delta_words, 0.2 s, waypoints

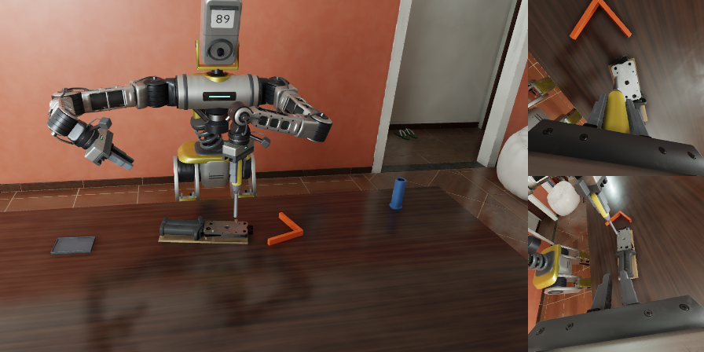R -367 551 1175, 70 66 27, 16 23 -96, 16. L -54 621 1260, -2 100 1, -48 0 -88, 31. Base. Camera 823, 2 44 90, 100 -5 0

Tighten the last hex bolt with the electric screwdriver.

R right 0 L down 6 close 10 B500500500
